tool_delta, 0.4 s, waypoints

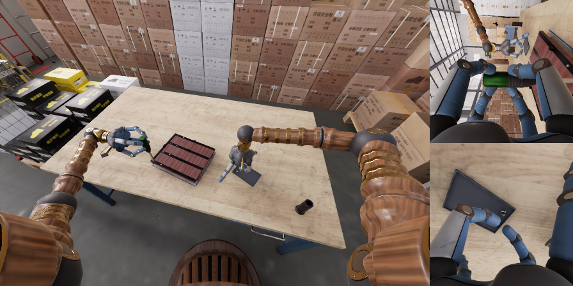R 141 792 473, 0 100 0, -64 0 77, 13, tips 0 -16 163, 143 0 160, 0 16 163, -146 0 158. L -365 613 510, 98 1 -17, -13 68 -72, 38, tips 0 31 176, 30 2 177, -1 -28 176, -28 -2 176. Base. Head 0 50. Camera 836, 0 77 64, 100 0 0

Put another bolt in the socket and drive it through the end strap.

R507500515500500504501t500500500i503500497m500500500r500500499 L500500500500500500485t497479489i470480481m519531479r529520481 B500500500 E499501
